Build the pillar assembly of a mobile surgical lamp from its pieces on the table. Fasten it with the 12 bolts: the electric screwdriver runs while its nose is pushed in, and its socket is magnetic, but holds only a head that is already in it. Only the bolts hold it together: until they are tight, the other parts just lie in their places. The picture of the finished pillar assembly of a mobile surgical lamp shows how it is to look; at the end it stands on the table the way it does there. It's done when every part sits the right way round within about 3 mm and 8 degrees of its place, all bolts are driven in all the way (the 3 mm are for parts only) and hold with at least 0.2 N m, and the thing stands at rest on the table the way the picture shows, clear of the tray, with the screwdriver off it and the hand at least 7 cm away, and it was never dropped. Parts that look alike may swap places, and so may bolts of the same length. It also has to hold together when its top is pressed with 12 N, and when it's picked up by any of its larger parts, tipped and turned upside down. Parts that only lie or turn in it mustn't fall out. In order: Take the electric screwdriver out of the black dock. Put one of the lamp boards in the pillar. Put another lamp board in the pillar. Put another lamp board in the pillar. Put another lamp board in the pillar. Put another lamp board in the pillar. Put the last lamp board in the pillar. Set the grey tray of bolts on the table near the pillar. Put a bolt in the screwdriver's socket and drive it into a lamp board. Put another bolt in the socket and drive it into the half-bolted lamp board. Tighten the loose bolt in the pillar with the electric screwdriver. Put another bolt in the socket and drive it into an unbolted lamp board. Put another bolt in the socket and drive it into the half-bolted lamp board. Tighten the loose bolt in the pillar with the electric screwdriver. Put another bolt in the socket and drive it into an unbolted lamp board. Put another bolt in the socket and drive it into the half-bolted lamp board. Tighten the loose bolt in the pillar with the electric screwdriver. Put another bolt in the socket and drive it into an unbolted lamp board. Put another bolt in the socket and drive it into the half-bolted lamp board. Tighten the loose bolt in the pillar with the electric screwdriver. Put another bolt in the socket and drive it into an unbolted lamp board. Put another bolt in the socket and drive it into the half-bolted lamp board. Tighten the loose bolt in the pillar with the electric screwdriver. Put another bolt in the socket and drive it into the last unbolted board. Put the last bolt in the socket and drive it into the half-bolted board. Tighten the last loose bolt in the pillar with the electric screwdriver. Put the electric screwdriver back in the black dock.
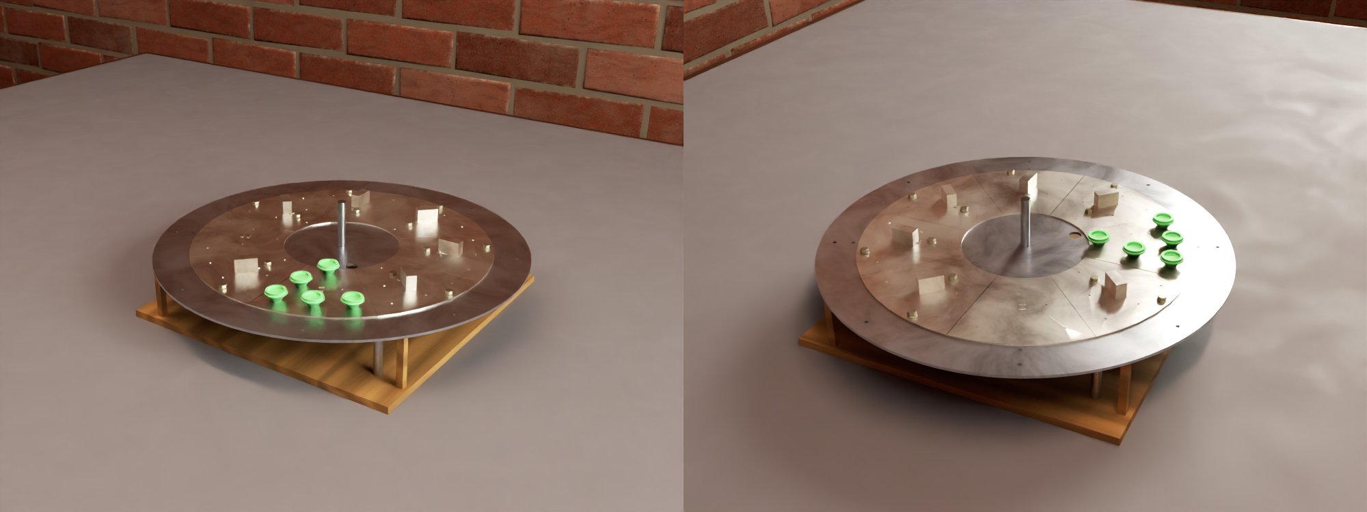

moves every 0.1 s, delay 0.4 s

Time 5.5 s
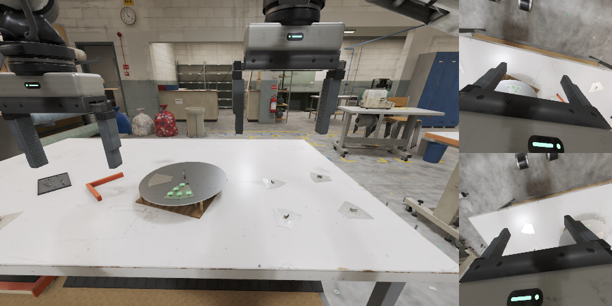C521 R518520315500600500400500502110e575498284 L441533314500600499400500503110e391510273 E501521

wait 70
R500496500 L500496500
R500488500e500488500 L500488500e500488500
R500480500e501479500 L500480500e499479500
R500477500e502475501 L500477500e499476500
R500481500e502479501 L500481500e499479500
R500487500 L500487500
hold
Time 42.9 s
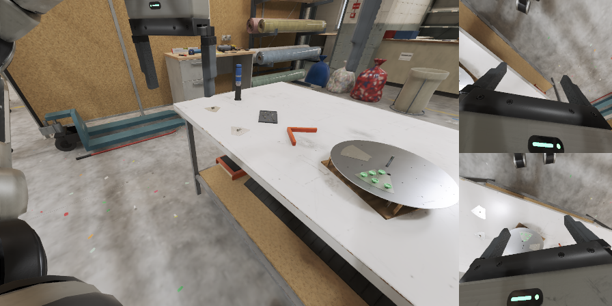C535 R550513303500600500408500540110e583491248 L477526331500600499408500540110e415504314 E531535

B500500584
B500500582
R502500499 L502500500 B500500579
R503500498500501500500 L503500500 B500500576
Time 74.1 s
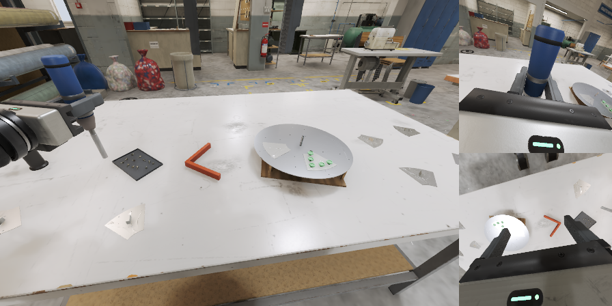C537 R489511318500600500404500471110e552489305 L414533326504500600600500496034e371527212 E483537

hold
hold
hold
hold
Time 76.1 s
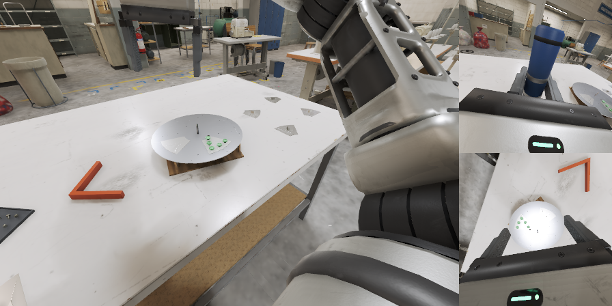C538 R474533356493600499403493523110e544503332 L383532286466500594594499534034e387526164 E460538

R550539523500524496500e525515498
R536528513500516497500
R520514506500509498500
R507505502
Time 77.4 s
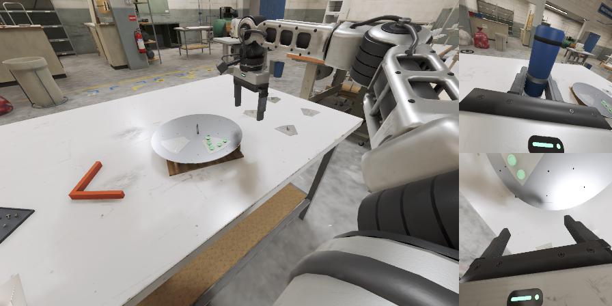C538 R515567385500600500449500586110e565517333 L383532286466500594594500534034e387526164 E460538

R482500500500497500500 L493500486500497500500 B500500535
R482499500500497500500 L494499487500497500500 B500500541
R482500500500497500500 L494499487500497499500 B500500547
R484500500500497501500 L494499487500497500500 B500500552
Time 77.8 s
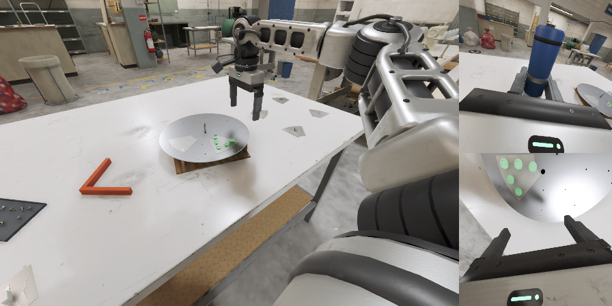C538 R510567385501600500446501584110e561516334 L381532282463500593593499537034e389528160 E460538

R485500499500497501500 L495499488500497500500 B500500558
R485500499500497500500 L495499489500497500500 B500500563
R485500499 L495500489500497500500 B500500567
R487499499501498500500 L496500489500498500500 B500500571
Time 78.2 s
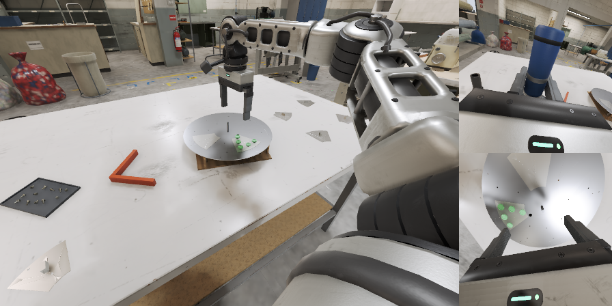C538 R503567385500600499442501582110e555516335 L378532276459501591591499541034e392532155 E460538

R489499499501498500500 L497499490500498500500 B500500575
R489500499500498500500 L497499491500498500500 B500500579
R490500499500498500500 L497500493500498500500 B500500581
R492500500 L498500494 B500500583
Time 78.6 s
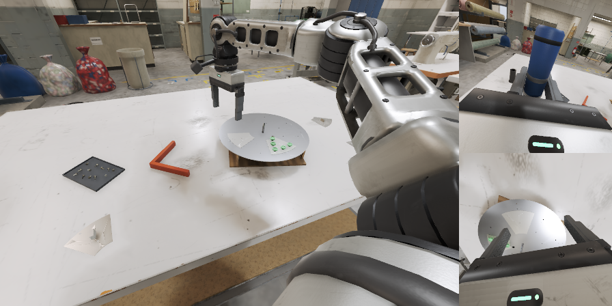C538 R497567385500600500440501580110e550515336 L376532272456501590590499544034e394534150 E460538

R494500500500499500500 L499499495500499500500 B500500585
R495500499500499500500 L499499496500499500500 B500500586
R496499499 L499499497 B500500586
L499499498 B500500586
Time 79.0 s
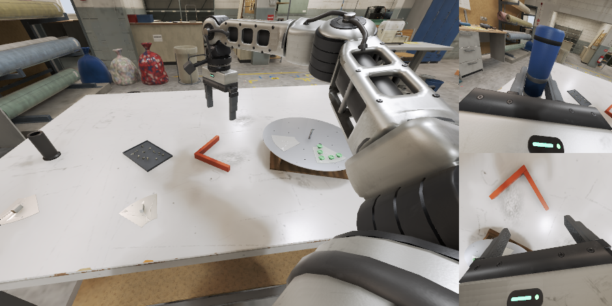C538 R492567384501600500437501578110e546515337 L375532268454501589589499546034e396537148 E460538

R499500500 B500500586
R501500500 B500500585
R502500500 L501499501 B500500583
R504500501 L502499503 B500500580
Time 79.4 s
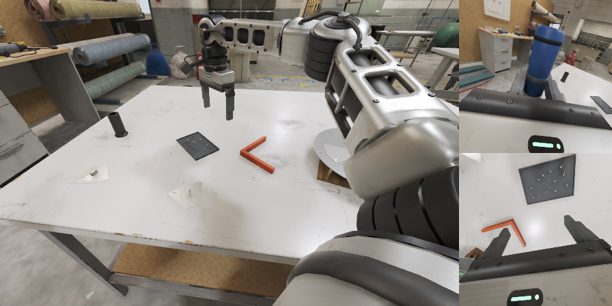C538 R491567384501600500437501577110e544515337 L374532267453501588588499547034e397537147 E460538

R506500501500501501500 L502499505500501500500 B500500577
R508500501 L502500506 B500500574
R508500501500501500500 L503500506500501500500 B500500570
R509500501500502500500 L503499507500501500500 B500500566
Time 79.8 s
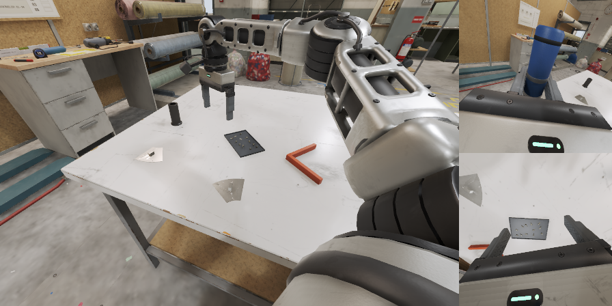C538 R491567384501600500437501577110e545515337 L375532267453501588588499547034e397537147 E460538

R511500500 L503499509500502500500 B500500561
R512500500501502500500 L504499510500502500500 B500500556
R514500501500503500500 L505499510500502500500 B500500550
R514500501500503500500 L504499511500502500500 B500500545
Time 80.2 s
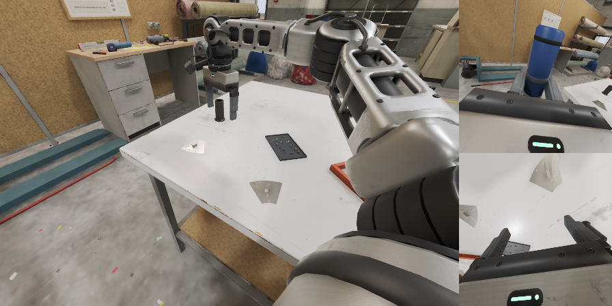C538 R495567385500600499438501579110e548516336 L376532270454501589589499546034e395535149 E460538

R515500501500502500500 L505499512500503500500 B500500539
R515500500500502500500e513498497 L506500512500503500500 B500500532
R517500500500503500500 L506500512500503500500 B500500525
R518500500500503500500 L506499513500503501500 B500500519
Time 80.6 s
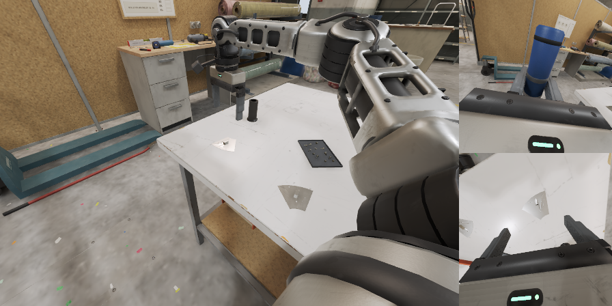C538 R500567385500600500441500581110e553516336 L377532274457501590590499543034e393533153 E460538

R518500500500503500500 L506499514500503500500 B500500512
R518500500500503500500 L507499514500503500500e494489513 B500500506
R517500500500503500500 L507499513500503500500
R515500500500503500500 L506499510500502500500
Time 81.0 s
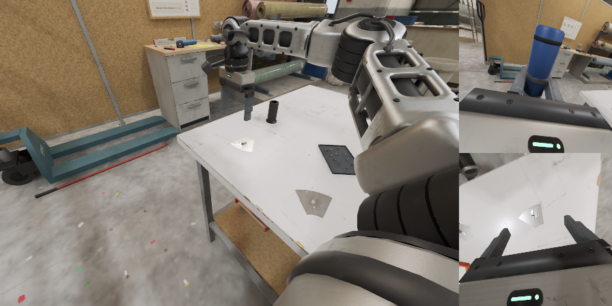C538 R507567385500600500444500583110e559516335 L379533280461501592592499539034e390530158 E460538

R510499499 L504500507500502500500
R505500499
hold
hold
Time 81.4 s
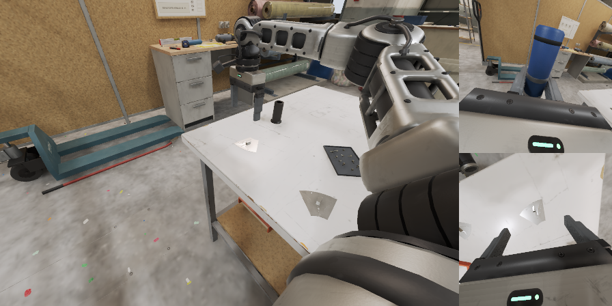C538 R514567385500600500448500585110e564517333 L382532285465501594594499535034e388526163 E460538

hold
hold
hold
hold
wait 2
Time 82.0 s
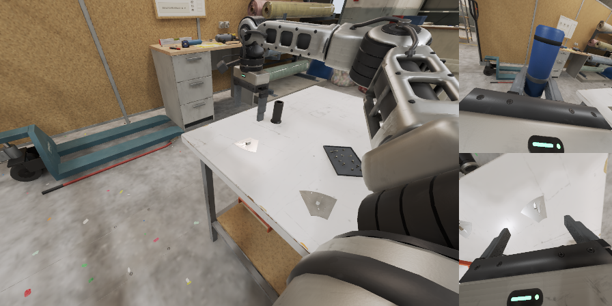C538 R515567385500600500448500586110e565517333 L383533286466501594594499534034e387526164 E460538

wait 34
R500502500500500500460
R501506501500500500460
R502513501500500500460
R502521501500501500460
R502529501500501500462
R503536501
R503538501500501501500
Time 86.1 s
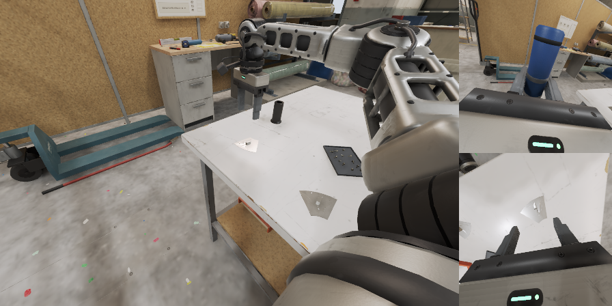C538 R516570385501600500448500586057e565518333 L383533286466501594594499534034e387526164 E460538

R503537501
R502532501
R502526501
R501519500
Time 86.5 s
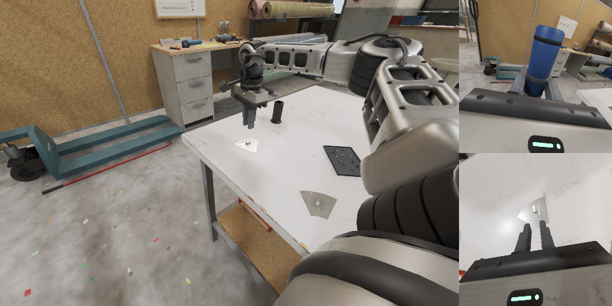C538 R517584385500600500450500586019e566523334 L383533286466501594594499534034e387526164 E460538

R501513500
R500508500
R500504500
R500502500
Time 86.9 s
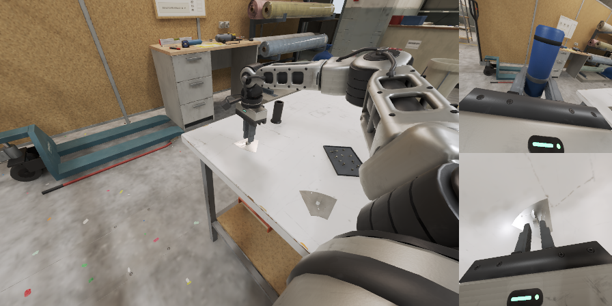C538 R517596386500600500450500586019e566527334 L383532286466501594594499534034e387526164 E460538

hold
R500500500500500500482
hold
hold
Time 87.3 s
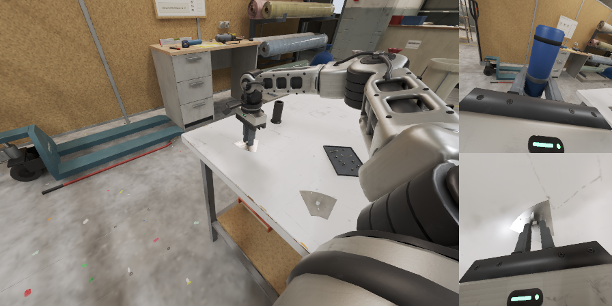C538 R517598386500600500450500586019e566528335 L383532286466501594594499534034e387526164 E460538

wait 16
R500499500
R500496500
R500490500500502500500
R500482500500504500500e501491499
R500473499500507500500
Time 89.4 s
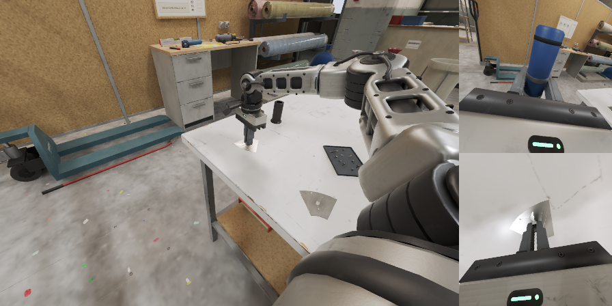C538 R517598386500600500450500586007e566528334 L383533286466501594594499534034e387526164 E460538

R501464499500511500500
R505461498500514500500
R510464494500515500500
R516470488500516499500
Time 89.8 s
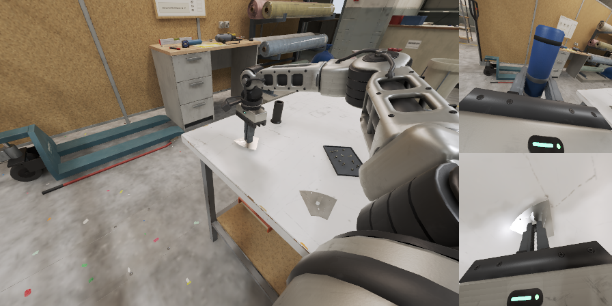C538 R517593386500600500453500588007e567526334 L383533286466500594594499534034e387526164 E460538

R525478482499517499500
R533485477499517500500
R537491473500517500500
R538494471500517500500
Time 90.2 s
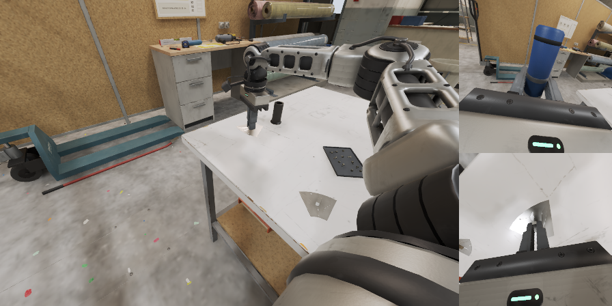C538 R520578384500600500472500596007e572523331 L383533286466501594594499534034e387526164 E460538

R538496471499517500500
R539496471499517500500
R539495471499517500500e526530474
R536495472499516499500
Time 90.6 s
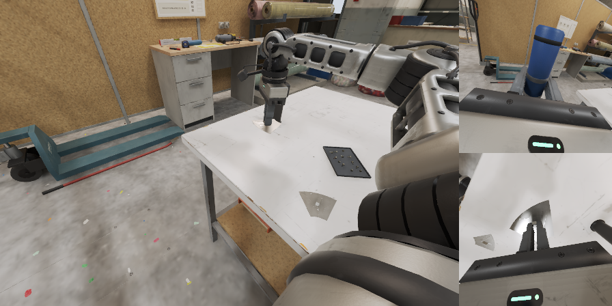C538 R534572374500600501497499600007e587528322 L383533286466500594594499534034e387526164 E460538

R529495476499513499500
R523495481500510500500
R519497485500508500500e510507484
R514497489499506500500
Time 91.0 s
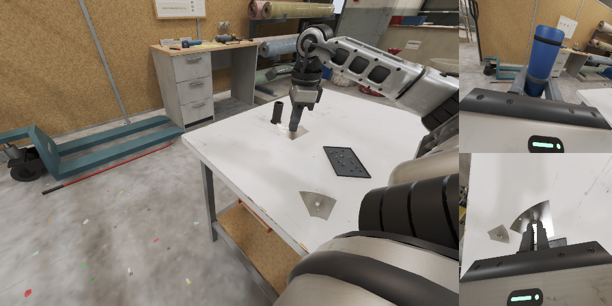C538 R550569361499600500523500597007e599539311 L383532286466501594594499534034e387526164 E460538

R508498493499503499500e505497492
hold
hold
R500500500
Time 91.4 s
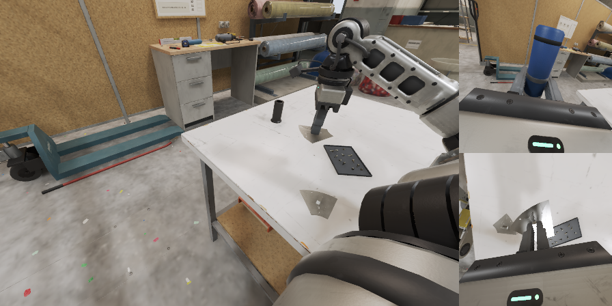C538 R560567353500600500537500593007e603543304 L383532286466500594594499534034e387526164 E460538

hold
hold
hold
B497500500
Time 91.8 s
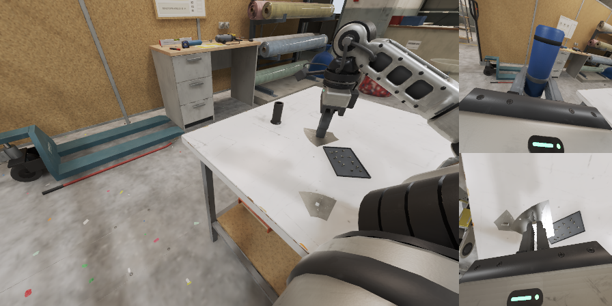C538 R561568352501600499538500592007e604543303 L383533286466501594594499534034e387526164 E460538

B491500500
B483500499
R502500499 L501499500 B474500499
R502500499501501501500 B466500499
B459500499
L501498500 B452500498
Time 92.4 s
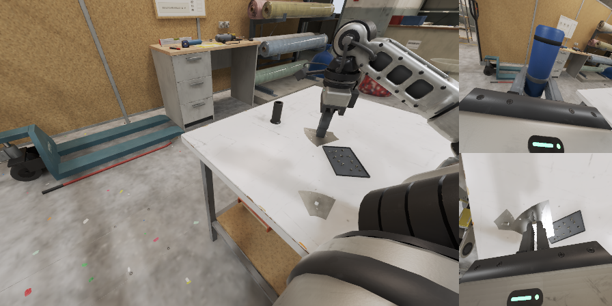C538 R561568352501600499538500592007e605543302 L383533286466501594594499534034e388526163 E460538

B446500498
L502498500 B440500498
R501500499 B436500498
B433500497
